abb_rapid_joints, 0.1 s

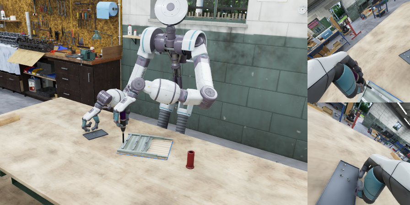R joints 29 14 -14 100 -8 -81 41, 705 -242 776, 0 -1 -100, 89 -46 0, 0, tips 24 44 133, 27 73 136, 9 54 93. L joints 64 33 -53 100 35 -78 38, 759 93 941, -4 2 -100, -98 20 4, 23, tips 21 -30 153, 34 -72 154, 8 -75 154. Torso joints 526. Base. Camera 1921 1086 1608, -79 -52 -33, -56 83 3
T_ROB_R: MoveAbsJ [29.1,13.8,-13.8,99.5,-7.9,-80.7,41.3], vmax, fine, tool0;
T_ROB_R: g_MoveTo 0.0;
T_ROB_R: Set_thumb [23.9,43.8,133.1];
T_ROB_R: Set_index [26.9,73.2,135.6];
T_ROB_R: Set_middle [8.9,54.4,93.1];
T_ROB_L: MoveAbsJ [64.2,33.1,-53.0,99.8,34.9,-77.5,38.5], vmax, fine, tool0;
T_ROB_L: g_MoveTo 22.8;
T_ROB_L: Set_thumb [20.7,-30.0,152.6];
T_ROB_L: Set_index [33.9,-71.8,154.2];
T_ROB_L: Set_middle [8.3,-74.5,153.7];
Set_torso [526.0];
Set_base [0.0,0.0,0.0];

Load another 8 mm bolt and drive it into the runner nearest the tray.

T_ROB_R: MoveAbsJ [29.0,13.9,-13.8,99.6,-7.8,-80.7,41.3], vmax, fine, tool0;
T_ROB_R: Set_thumb [24.1,44.1,133.1];
T_ROB_R: Set_index [26.9,72.7,135.7];
T_ROB_R: Set_middle [8.8,54.5,92.8];
T_ROB_L: MoveAbsJ [63.7,33.0,-53.2,99.5,34.4,-76.9,38.5], vmax, fine, tool0;
T_ROB_L: g_MoveTo 8.2;
T_ROB_L: Set_thumb [24.7,-67.0,139.6];
T_ROB_L: Set_index [29.8,-54.6,147.0];
T_ROB_L: Set_middle [7.3,-56.5,144.7];
Set_base [0.1,-0.1,0.0];
